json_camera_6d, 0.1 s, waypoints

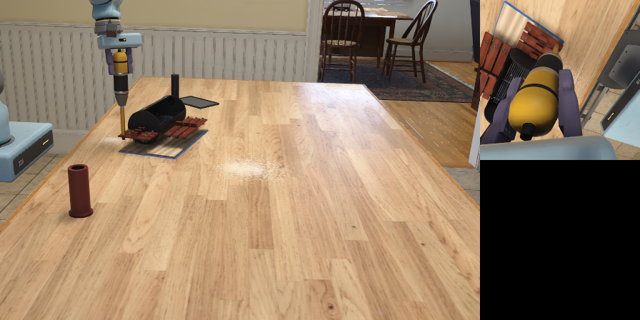R -318 -227 1388, 11 99 11, -87 15 -48, 36. Base. Camera 488, 3 -94 -34
{"arm": {"position": [-0.318, -0.227, 1.388], "rotation": [0.487, 0.046, -0.872, -0.867, 0.146, -0.477], "gripper": 0.036}, "base": [0.000, 0.000, 0.000]}

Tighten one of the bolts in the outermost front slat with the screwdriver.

{"arm": {"position": [-0.318, -0.224, 1.390], "rotation": [0.493, 0.056, -0.869, -0.866, 0.132, -0.483], "gripper": 0.000}, "base": [0.000, 0.000, 0.000]}
